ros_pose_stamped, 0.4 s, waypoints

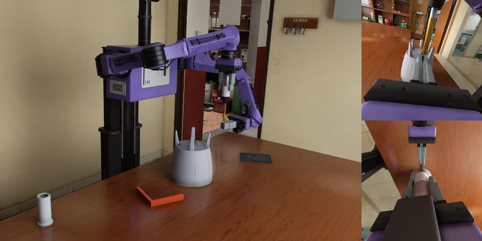R 499 34 366, 0 0 -100, 100 2 0, 35. L 501 39 195, -17 -99 0, -99 17 0, 3. Base. Camera 1288 -1297 619, -59 77 -26, 79 62 4
right_pose: {position: {x: 0.4991, y: 0.0341, z: 0.3658}, orientation: {x: 0.700, y: 0.714, z: 0.000, w: 0.002}}
right_gripper: {position: 0.0354}
left_pose: {position: {x: 0.5013, y: 0.0392, z: 0.1947}, orientation: {x: 0.455, y: -0.541, z: 0.455, w: 0.542}}
left_gripper: {position: 0.0025}
base: {forward: 0.0000, left: 0.0000, turn_left: 0.000}

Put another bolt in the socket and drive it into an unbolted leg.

right_pose: {position: {x: 0.4987, y: 0.0288, z: 0.3619}, orientation: {x: 0.700, y: 0.714, z: 0.000, w: 0.001}}
right_gripper: {position: 0.0256}
left_pose: {position: {x: 0.5012, y: 0.0396, z: 0.1955}, orientation: {x: 0.455, y: -0.541, z: 0.455, w: 0.541}}
left_gripper: {position: 0.0053}
